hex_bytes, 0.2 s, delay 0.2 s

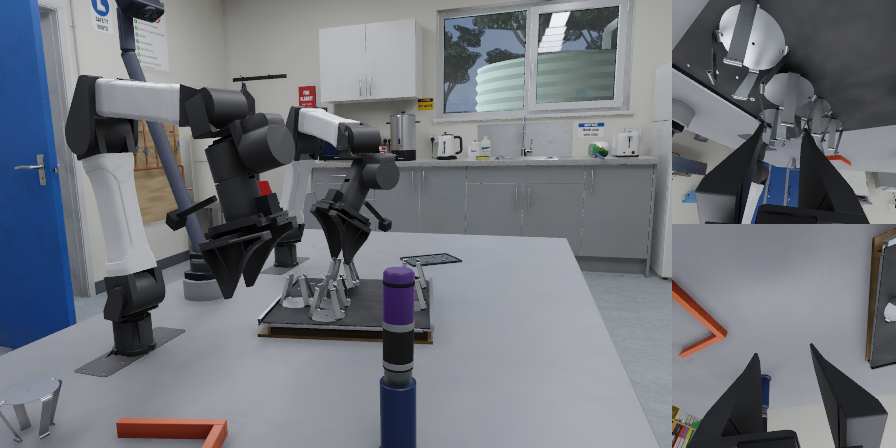R -147 199 690, 24 97 -9, 34 0 94, 57. L 6 239 1013, -44 84 -31, 57 0 -82, 43. Camera 344, 0 16 99, 100 3 0

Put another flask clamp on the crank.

8008008008008008003E981A80883080080080090D
